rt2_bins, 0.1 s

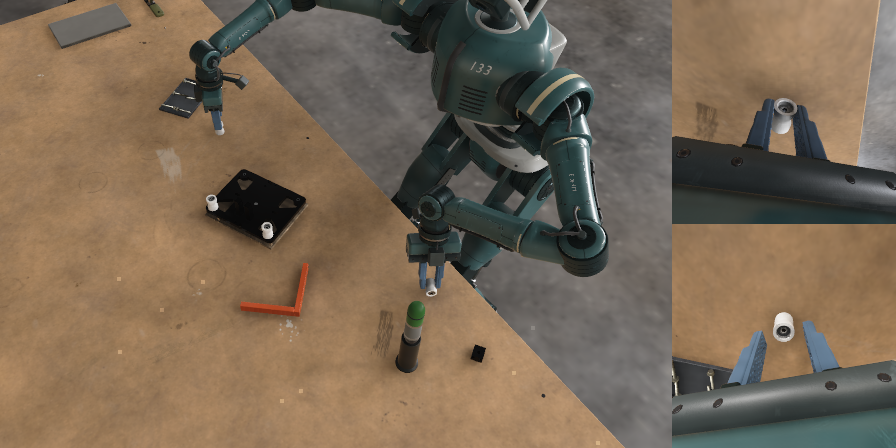R 524 -462 50, -1 0 -100, 44 90 -1, 43. L 368 261 33, 16 26 -95, -86 50 -1, 23. Base. Camera 988 813 1256, -34 -52 -78, -83 55 0

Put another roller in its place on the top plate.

0 128 128 128 128 128 128 156 129 125 137 126 129 128 220 128 128 128
